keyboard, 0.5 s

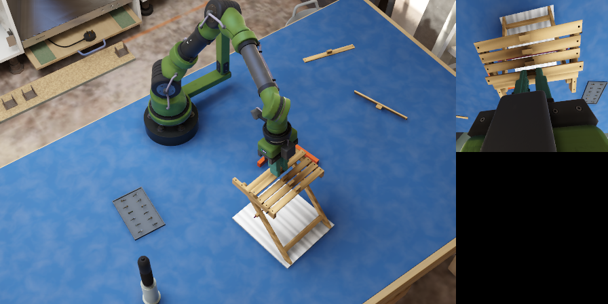R 134 1370 938, 9 99 -9, -72 0 -69, 17. Camera 1605, 0 81 59, 100 0 0

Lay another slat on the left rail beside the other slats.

> d1 f13 w1 x17
